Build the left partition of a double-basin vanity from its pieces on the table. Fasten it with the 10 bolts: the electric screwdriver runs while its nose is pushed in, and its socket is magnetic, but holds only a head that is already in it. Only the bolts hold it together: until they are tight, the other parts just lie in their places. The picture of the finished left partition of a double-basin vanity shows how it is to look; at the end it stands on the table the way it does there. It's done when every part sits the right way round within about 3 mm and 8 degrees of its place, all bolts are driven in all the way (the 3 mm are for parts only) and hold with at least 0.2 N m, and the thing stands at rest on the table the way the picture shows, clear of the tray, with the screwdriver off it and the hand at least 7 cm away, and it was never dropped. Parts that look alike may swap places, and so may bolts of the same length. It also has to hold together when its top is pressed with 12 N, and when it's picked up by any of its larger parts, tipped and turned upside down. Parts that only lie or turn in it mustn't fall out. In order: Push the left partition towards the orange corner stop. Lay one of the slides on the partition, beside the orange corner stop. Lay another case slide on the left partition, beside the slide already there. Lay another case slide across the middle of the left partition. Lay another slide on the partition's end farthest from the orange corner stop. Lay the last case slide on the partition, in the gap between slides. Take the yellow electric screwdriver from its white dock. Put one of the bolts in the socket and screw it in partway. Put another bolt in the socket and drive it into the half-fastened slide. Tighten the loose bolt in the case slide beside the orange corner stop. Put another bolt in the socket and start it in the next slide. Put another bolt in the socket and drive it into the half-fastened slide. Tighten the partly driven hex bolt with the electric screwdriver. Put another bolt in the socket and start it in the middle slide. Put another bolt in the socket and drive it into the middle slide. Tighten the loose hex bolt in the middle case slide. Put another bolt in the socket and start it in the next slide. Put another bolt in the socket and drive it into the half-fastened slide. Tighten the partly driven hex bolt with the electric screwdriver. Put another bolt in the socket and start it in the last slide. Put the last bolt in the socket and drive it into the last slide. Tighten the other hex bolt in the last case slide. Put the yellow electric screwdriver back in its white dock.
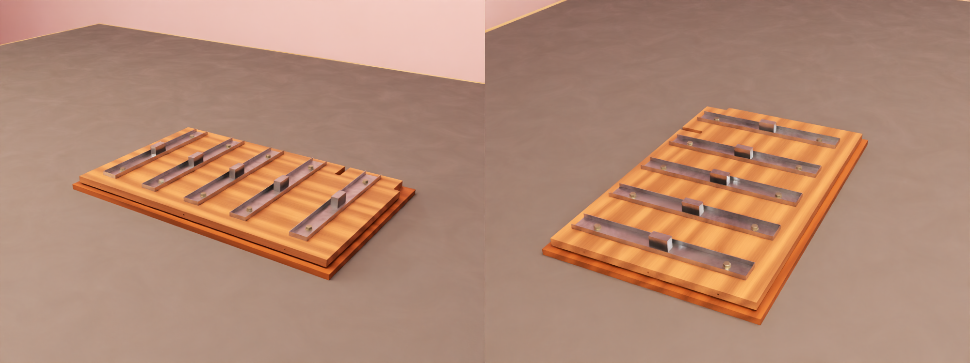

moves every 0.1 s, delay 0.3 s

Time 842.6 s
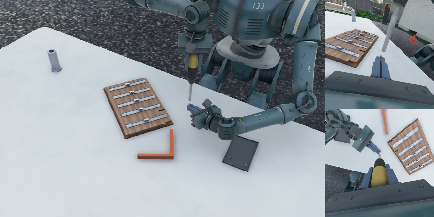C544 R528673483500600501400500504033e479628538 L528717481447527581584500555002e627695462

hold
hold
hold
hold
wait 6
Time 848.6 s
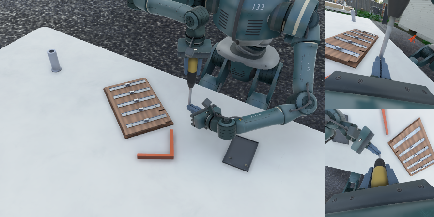C544 R528676482500600501400500504033e479630537 L528717481447527581584500555002e628696462

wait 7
R500499500
R501498500
hold
R501498500
R500498500
hold
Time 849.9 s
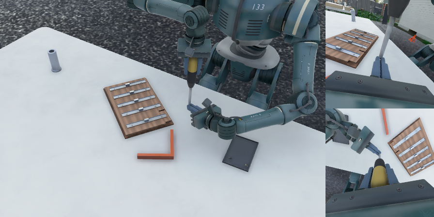C544 R528676482500600501400500504033e479630537 L528717481447527581584500555002e628696462

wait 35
L500501500500500500514
L500501500500500500510
hold
hold
L500499499
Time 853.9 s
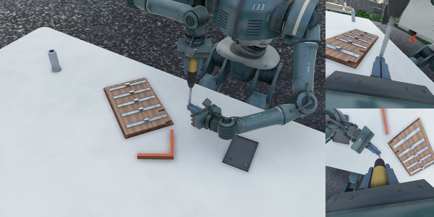C544 R528676482500600501400500504033e479630537 L528717481447527581584500555003e628696462

R499497501 L503498495
R495495502 L506497489500499497500
R488495505 L511496482501497490500
R481497508 L514497478504494480500
